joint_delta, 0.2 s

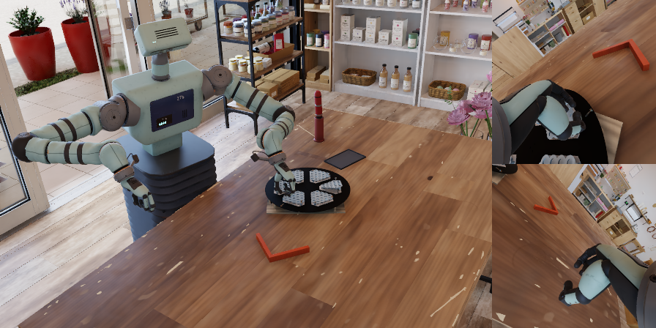R joints 21 91 -11 130 84 -68 62, 451 -319 151, 0 1 -100, 98 18 0, 18, tips 14 18 91, 14 60 92, 5 36 62. L joints 54 44 -44 104 59 -91 103, 580 136 61, 3 -25 -97, -97 -23 3, 4, tips 14 -27 89, 15 -52 91, 5 -36 62. Torso joints 187. Base. Camera 1708 -828 1007, -71 51 -48, 61 79 -7

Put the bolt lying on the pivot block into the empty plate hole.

R500500500500500500500501t500500500i500500500m500500500 L492492497499485486533501t500501500i500499500m500500501 B500500500
